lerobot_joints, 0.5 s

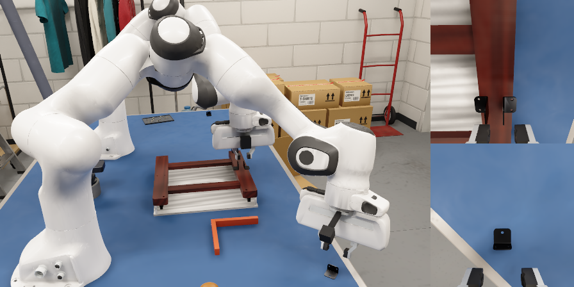R joints 41 56 -54 105 43 53 101, 658 -464 60, -14 -16 -98, -74 68 0, 37. L joints -16 48 58 113 -54 51 -18, 527 -13 104, 1 0 -100, 100 -1 1, 24. Camera 319 -1138 618, 9 92 -38, 99 -11 -3
{"right_j1.pos": 41.2, "right_j2.pos": 55.9, "right_j3.pos": -53.7, "right_j4.pos": 105.4, "right_j5.pos": 43.0, "right_j6.pos": 52.9, "right_j7.pos": 100.6, "right_grip.pos": 47, "left_j1.pos": -15.6, "left_j2.pos": 48.0, "left_j3.pos": 58.0, "left_j4.pos": 113.2, "left_j5.pos": -54.4, "left_j6.pos": 51.5, "left_j7.pos": -18.1, "left_grip.pos": 30}

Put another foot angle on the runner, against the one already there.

{"right_j1.pos": 41.2, "right_j2.pos": 55.9, "right_j3.pos": -53.7, "right_j4.pos": 105.4, "right_j5.pos": 43.0, "right_j6.pos": 52.8, "right_j7.pos": 100.6, "right_grip.pos": 47, "left_j1.pos": -16.3, "left_j2.pos": 47.4, "left_j3.pos": 58.5, "left_j4.pos": 114.6, "left_j5.pos": -54.1, "left_j6.pos": 50.7, "left_j7.pos": -17.3, "left_grip.pos": 39}
